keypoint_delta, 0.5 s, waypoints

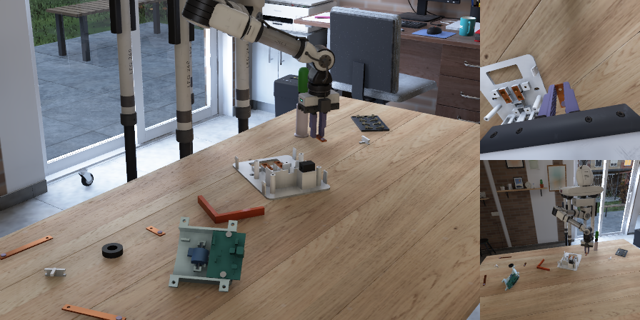R 227 687 1915, 0 100 1, 93 0 36, 15. Base. Camera 779, 0 37 93, 100 0 0

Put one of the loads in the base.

R415509374514501506486501496 B500500500
